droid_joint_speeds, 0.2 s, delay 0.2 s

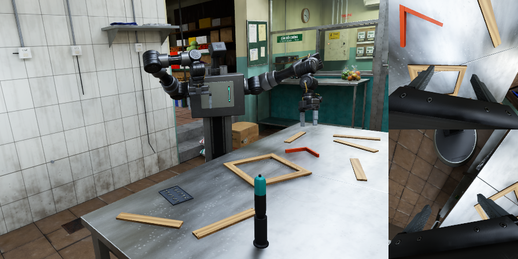R joints 124 20 -83 127 -84 36 -159, 368 -115 290, 0 0 -100, 0 100 0, 110. L joints 128 55 -126 98 -66 12 59, 570 434 203, 30 -9 -95, 92 30 26, 87. Torso joints 630. Base. Camera 2019 -92 588, -97 -4 -25, -2 100 -7

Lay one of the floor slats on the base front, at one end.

[0.00, 0.00, 0.00, -0.01, 0.00, 0.00, 0.00, 0.00, -0.26, 0.39, 0.18, -0.11, 0.22, -0.18, -1.54, 0.26, 0.001, 0.000, 0.000, 0.00]
